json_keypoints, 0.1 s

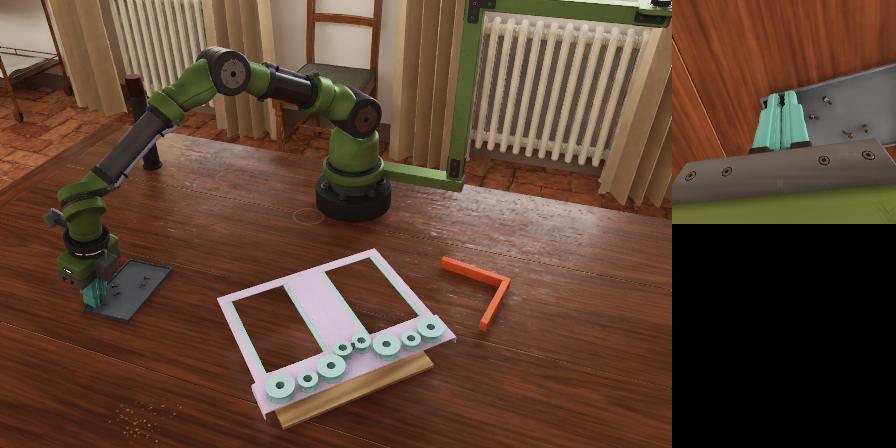R 474 -324 779, -1 -21 -98, -100 4 0, 6. Camera 1028 359 1478, -76 -30 -58, -35 93 -1
{"arm": {"points": [474.9, -299.5, 896.3, 486.7, -324.9, 779.0, 461.2, -324.0, 779.0]}}

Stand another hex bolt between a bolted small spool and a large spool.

{"arm": {"points": [475.9, -293.5, 913.8, 486.1, -320.8, 796.7, 460.0, -319.9, 797.1]}}
